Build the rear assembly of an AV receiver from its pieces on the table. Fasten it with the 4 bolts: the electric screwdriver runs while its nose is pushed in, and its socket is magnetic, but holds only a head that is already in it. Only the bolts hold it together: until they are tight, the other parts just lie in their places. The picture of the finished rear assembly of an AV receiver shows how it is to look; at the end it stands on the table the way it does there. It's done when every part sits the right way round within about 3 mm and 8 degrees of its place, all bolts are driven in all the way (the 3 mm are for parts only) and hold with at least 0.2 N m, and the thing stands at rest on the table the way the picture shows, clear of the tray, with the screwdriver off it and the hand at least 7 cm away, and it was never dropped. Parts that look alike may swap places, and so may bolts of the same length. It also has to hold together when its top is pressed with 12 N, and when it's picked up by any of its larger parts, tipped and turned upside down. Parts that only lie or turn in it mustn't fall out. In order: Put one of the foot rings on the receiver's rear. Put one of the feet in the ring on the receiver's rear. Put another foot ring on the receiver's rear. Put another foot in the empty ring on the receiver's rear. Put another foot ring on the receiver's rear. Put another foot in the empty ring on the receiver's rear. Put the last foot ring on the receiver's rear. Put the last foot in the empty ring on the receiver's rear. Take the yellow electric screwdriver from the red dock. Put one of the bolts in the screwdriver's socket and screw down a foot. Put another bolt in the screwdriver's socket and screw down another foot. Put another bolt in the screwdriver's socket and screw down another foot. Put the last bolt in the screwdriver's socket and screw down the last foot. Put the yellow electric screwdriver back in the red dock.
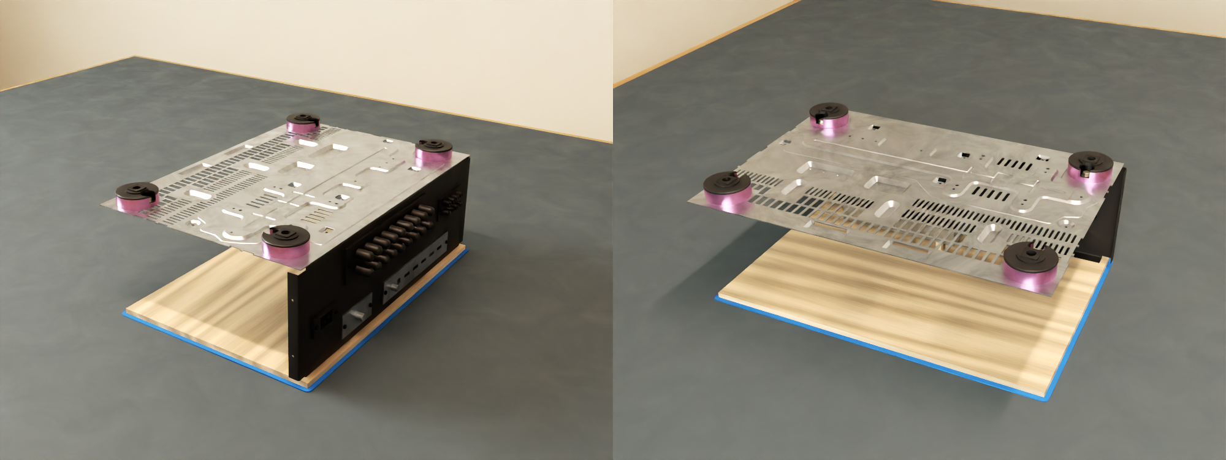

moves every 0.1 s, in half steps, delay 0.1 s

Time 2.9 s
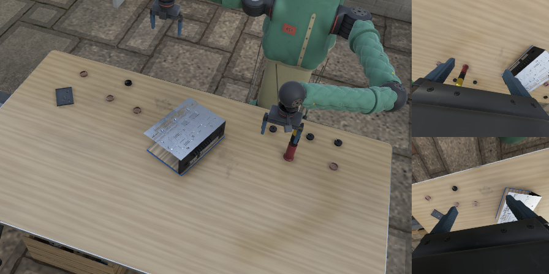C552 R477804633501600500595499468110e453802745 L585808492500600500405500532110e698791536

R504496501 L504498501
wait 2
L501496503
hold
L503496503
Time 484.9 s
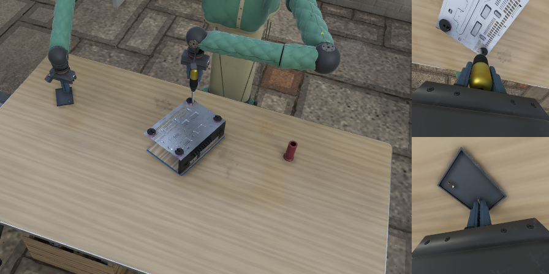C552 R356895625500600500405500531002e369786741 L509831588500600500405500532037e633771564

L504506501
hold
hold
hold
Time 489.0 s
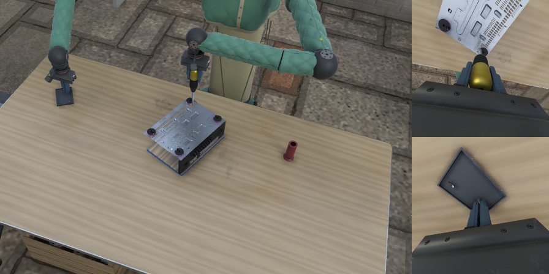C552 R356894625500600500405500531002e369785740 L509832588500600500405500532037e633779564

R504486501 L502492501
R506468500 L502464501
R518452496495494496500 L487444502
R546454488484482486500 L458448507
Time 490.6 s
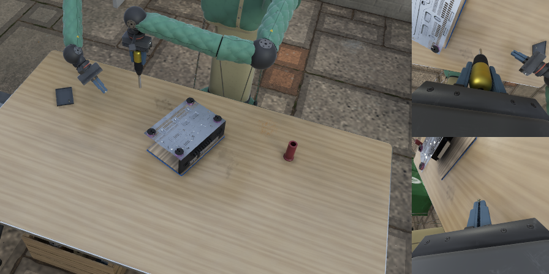C552 R411873605566563458427538443002e370788746 L448814593501600500405501532037e574774571

R587466472447482481500 L486512504
R592466471447482481500
R591468473447482481500
R585468478447484481500e514570465
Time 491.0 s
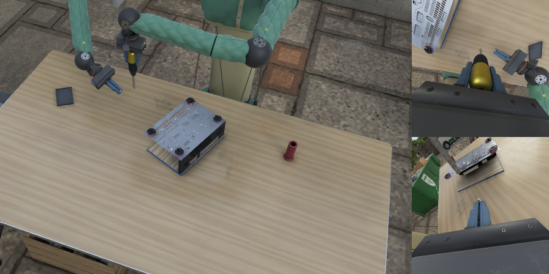C552 R430866598579534450441521422002e371797744 L444816593500600500405500532037e568775573

R573472482456486481500 L501496503
R555478487465488486500
R536484493478492491500
R520492498489496496500
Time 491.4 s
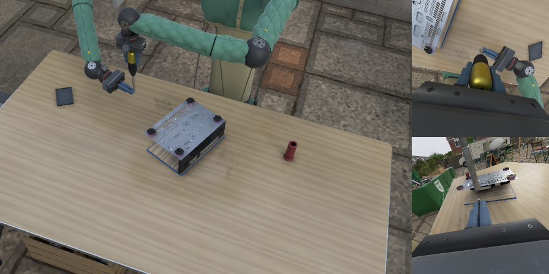C552 R443861594587510451450502413002e373809739 L443816593500600500405500532037e568775573

hold
hold
hold
hold
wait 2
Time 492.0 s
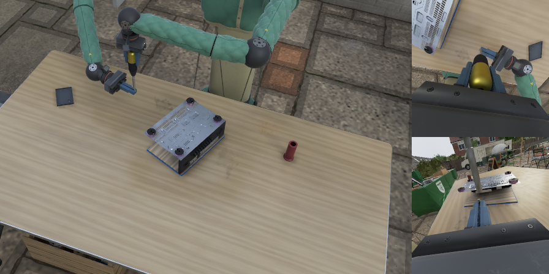C552 R444860594587508451451500413002e374811738 L444816593500600500405500532037e568775573

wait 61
L503496503
L504504508
L505512510
L503512509
R502494501 L503510505
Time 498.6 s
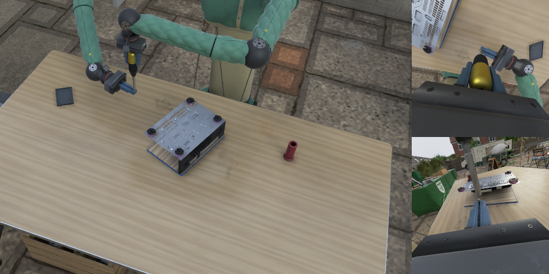C552 R444860594587508451451500413002e374811738 L444818594500600500405500532037e568776573

L503508503
L503506503
L503508503
L503510503
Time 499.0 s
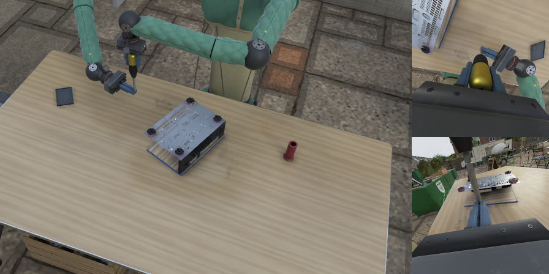C552 R444861594587508451451500413003e374811738 L444821595500600500405500532037e568778573

L503510503
L503510503
hold
hold
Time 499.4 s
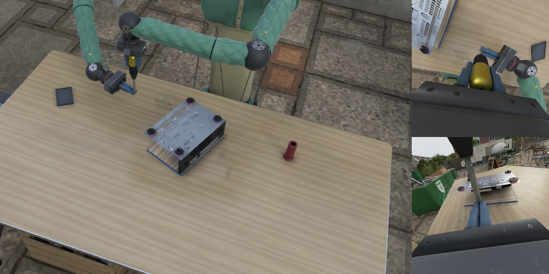C552 R444861594587509451451500413003e374811738 L444822595500600499405500532037e568778573

hold
R504492501 L504502501
R504492501 L502494501
L501490503
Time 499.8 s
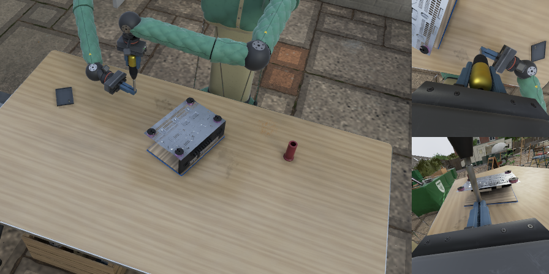C552 R444861594587509451451500413003e374811738 L444822595500600500405500532037e568778573

L503494503
hold
L504498501
hold
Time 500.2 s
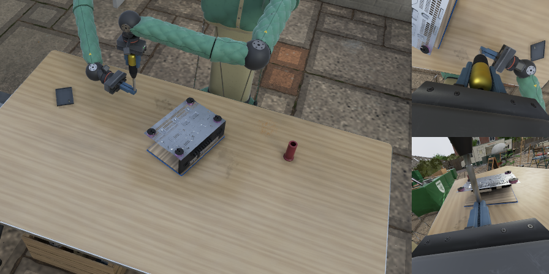C552 R444860594587508451451500413002e374811738 L444821595500600500405500532037e568778573

hold
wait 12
R501496503500500500506
hold
hold
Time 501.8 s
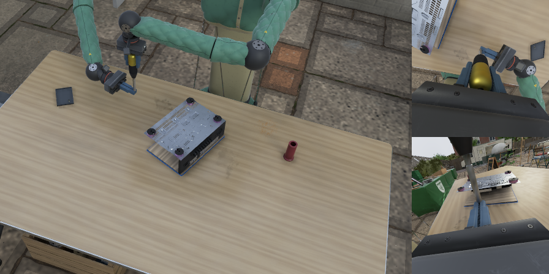C552 R444861594587508452451500413005e374811738 L444821595500600500405500532037e568778573

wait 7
L504494501
L504486501
L503480503
L501476503
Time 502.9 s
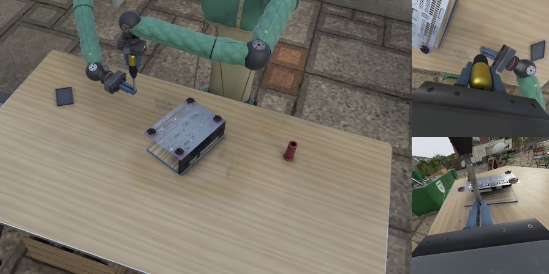C552 R444860594587508452451500413006e374811738 L444821595500600500405500532037e568778573

L503478503
hold
L504492501
hold
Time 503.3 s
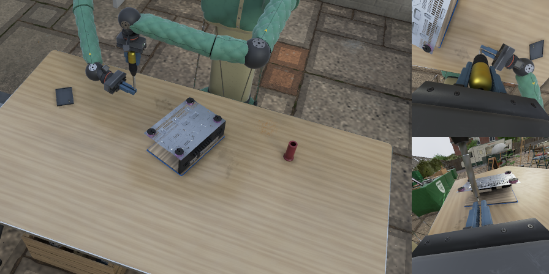C552 R444860594587508452451500413006e374811738 L444818595500600500405500532037e568776573

hold
R504496501
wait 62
R501496503
R487496508 L510494489
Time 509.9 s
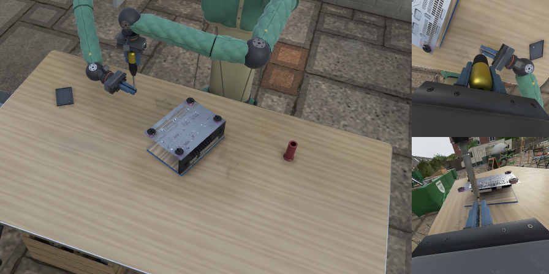C552 R444860594587508452451500413006e374811738 L444818595500600500405500532037e568776573

R469494517501500498506 L522496471
R463498517518504497500 L535496451
R465502511537510495500 L547496435
R464506507549514493500 L555494423
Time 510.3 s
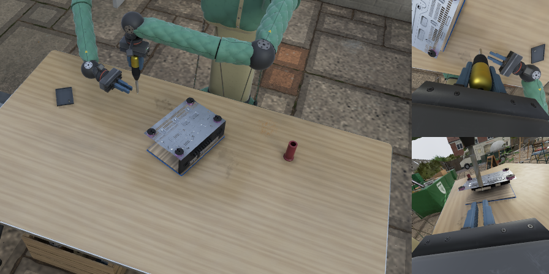C552 R438861597586511450449509414012e373808741 L449818587500600500405500532037e573776571

R465508505553514492500e492468493 L557496422
R466510506556514491500 L557496416
R466510508556516491500 L558496414
R465512510557516494500 L558498414
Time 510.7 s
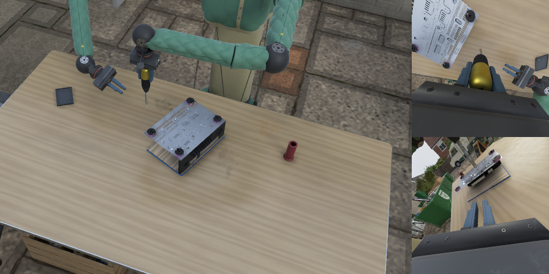C552 R430864598582526449443544431012e371800743 L460818569500600500405500532037e585776567

R466510508557514494500 L559498416
R468508506555516493500 L559500416
R468510508555518493500 L560500413
R468510508553522492500e496480480 L559500418
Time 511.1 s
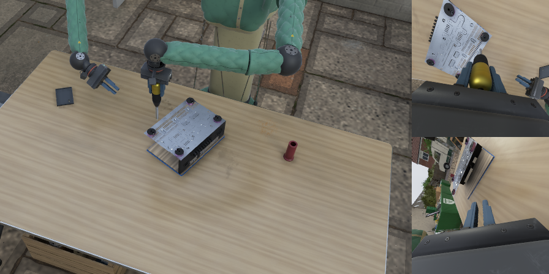C552 R422867600578541454440571462012e370794743 L473819550500600500405500532037e597776565

R465510505551528494500 L560498419
R463508505547532497500 L560496419
R466508506547534499500 L555494421
R466508508547534497500 L554498425498498499500
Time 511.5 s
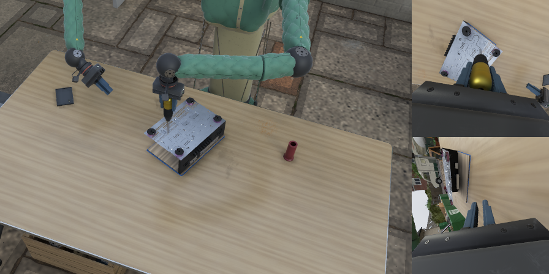C552 R414870601571555456440580504012e369789742 L485820531500600500405500532037e607776564

R466508508547532497500 L553502429
R466508508547532497500 L537512451
R466508508547534497500 L518522477
R465508510546536496500 L506518496
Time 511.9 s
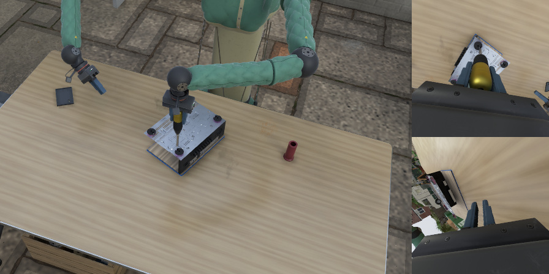C552 R406872602562568461449573546012e369785742 L494823518500600500405500531037e613776563

R464508507545538498500
R464508507542542499500e499486470
R464508507537546502500 L503494503
R464506507535546503500
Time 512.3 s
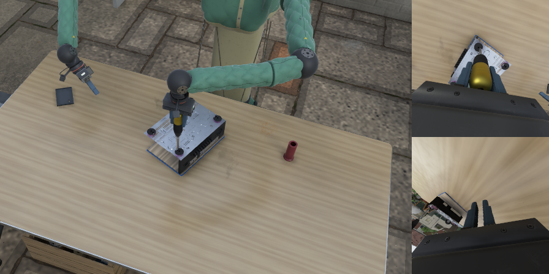C552 R398875604553578467470554579012e369782740 L494825518500600499405501532037e613777563

R464508507534546505500
R463508509536548506500
R463506509537548504500
R463506509535548503500
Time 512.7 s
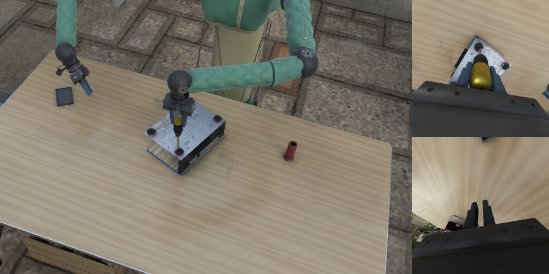C552 R390877606541587473500530595012e368779738 L494825518500600499405501531037e613777563

R464506507535546503500
R464506507530548506500e501490458
R466506506525550508500 Le480514502
R464506507522554511500e500494468
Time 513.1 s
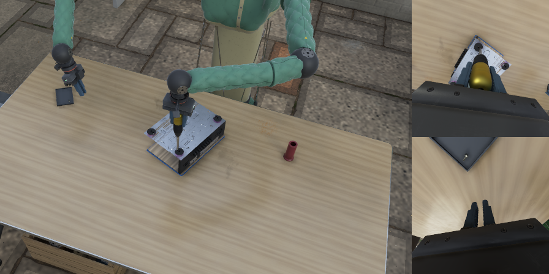C552 R381879607530594482534508594012e368777735 L494825518500600499405501532037e613777563

R463508509522554511500
R463500505519554513500
R463506509519554513500
R463506509517554512500
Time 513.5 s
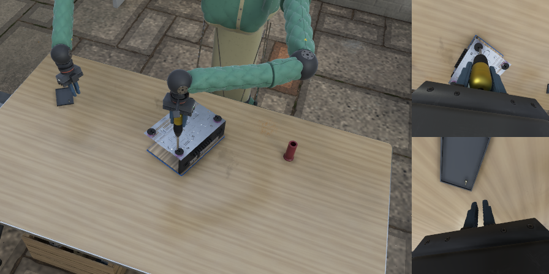C552 R373882608516598487568498573012e368775732 L494825518500600499405501531037e613779563

R463506509517554512500
R467508510519554513500
R470508509518552514500e506496445
R479516506511534510500
